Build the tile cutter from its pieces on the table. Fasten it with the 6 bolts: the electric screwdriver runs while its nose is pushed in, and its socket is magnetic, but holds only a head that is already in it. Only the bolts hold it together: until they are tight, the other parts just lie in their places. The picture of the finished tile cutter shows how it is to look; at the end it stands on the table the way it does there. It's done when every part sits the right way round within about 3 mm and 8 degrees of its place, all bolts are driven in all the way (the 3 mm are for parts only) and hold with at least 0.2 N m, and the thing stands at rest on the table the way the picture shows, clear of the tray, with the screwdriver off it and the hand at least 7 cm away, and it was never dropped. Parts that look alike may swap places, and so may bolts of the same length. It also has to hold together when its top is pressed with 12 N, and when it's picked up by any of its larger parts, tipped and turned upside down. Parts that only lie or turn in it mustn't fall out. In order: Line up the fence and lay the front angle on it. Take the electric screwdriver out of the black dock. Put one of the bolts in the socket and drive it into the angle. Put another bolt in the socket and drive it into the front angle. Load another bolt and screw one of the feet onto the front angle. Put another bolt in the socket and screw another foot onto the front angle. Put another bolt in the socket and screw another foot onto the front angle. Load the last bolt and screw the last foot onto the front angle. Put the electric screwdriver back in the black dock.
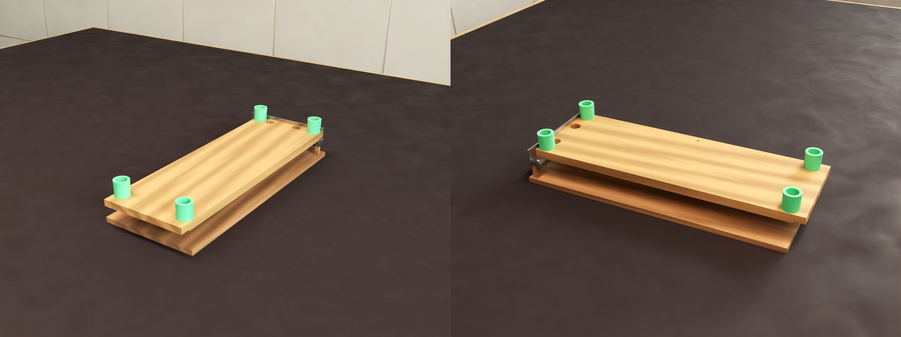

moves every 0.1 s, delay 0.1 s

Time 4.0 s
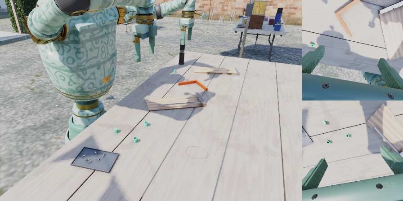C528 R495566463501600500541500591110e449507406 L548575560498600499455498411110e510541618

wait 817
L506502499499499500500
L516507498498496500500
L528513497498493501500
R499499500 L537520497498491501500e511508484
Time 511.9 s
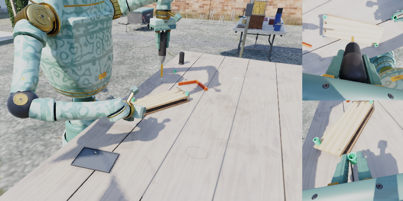C528 R489626460539548578590498456017e399584399 L510567500498600501412499453036e520509573

R484491516501501500500 L462491475
R488498512501501500500 L470498480
R493505508 L480508486
R497511504 L490518493
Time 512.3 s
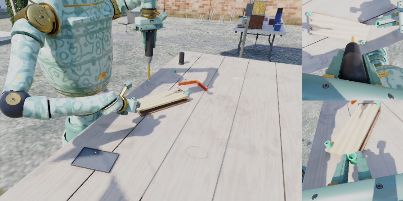C528 R483624466541548578589498454017e394583398 L495566491498600501412499453036e519503560

R499513501 L496520498
R499509500 L499516500
R499505500 L500509501
hold
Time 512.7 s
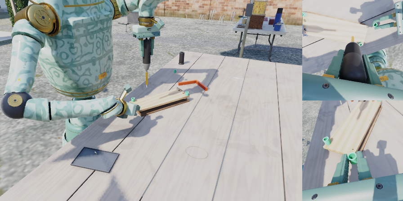C528 R482628466541548578589499454017e393585400 L494574489498600501412498453036e520508556

hold
hold
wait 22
R500500500500500500491
R501500502500500500491 L498500498
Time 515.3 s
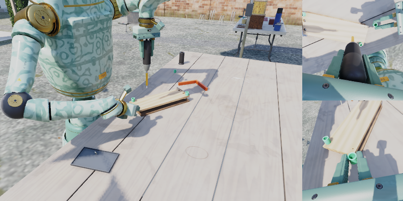C528 R482629466541548578589499454017e393585400 L494574489498600501412498453036e520508556

R502500504500500500491 L496502494
R503500507 L493505488
R505501511 L490508482
R507502514 L488510479
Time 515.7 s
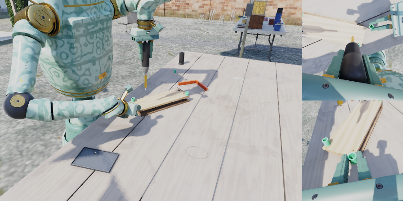C528 R484629468541548578589499454017e394586401 L492576486498600501412498453036e520509553

R507502515 L487511478
R506502514 L489512480
R506502512 L492513485
R504503508 L495513492
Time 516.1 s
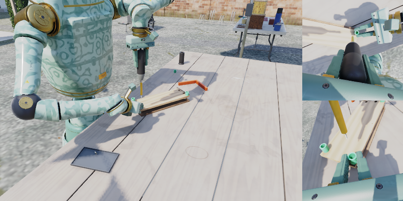C528 R486630474541548578589499454017e398589404 L487581478498600501412498453036e518512542

R502504504 L498513497
R500503502 L499510500
R499502501 L499507501
R499501500 L499503501
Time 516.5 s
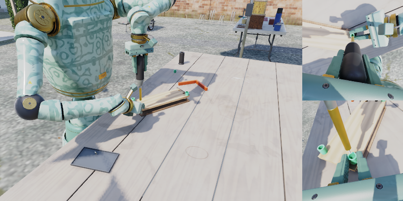C528 R488632476541548578589499454017e400590405 L486587475498600501412498453036e517516539

hold
R500500500
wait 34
L500499500
L500501500
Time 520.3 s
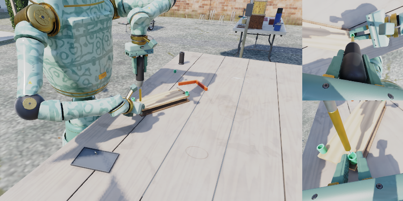C528 R488632476541548578589499454017e400590405 L486588475498600501412498453036e518517539

L500503501
L500505501
L501505501
L500505500
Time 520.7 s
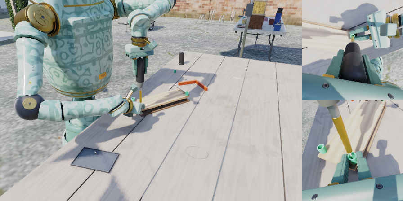C528 R488632476541548578589499454017e400590405 L487590476498600501412498453036e518518539

L500503500
L499502500
R499499500
hold
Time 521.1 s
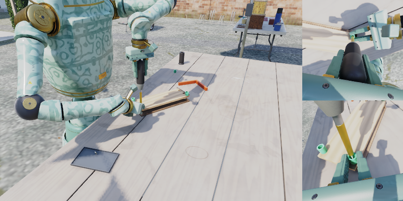C528 R488632476541548578589499454017e400590405 L487592475498600501412498453036e518519538

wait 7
L500499501
L500501501
L500503500
L499504500
